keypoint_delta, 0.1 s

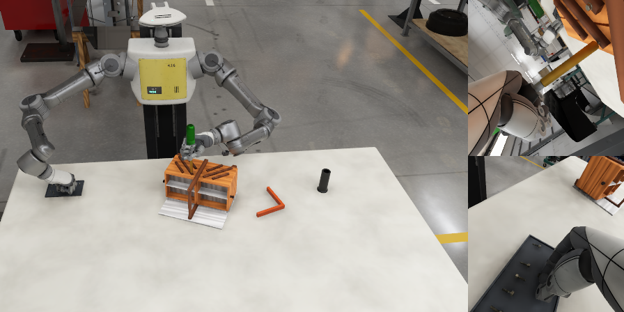R -656 1326 1466, -11 98 19, 98 8 17, 0, tips 19 45 123, 19 57 124, 7 47 75, -11 45 67. L -134 1056 1362, -31 6 -95, 95 -4 -31, 0, tips 22 -64 115, 22 -41 73, 6 -39 73, -10 -36 67. Base. Camera 1333, 3 60 80, 100 -5 0

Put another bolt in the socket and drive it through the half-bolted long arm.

R500501500t500503499i500498499m500500500r500500500 L500503500500499500500499500t502493494i501493487m501491489r499489492 B500500500
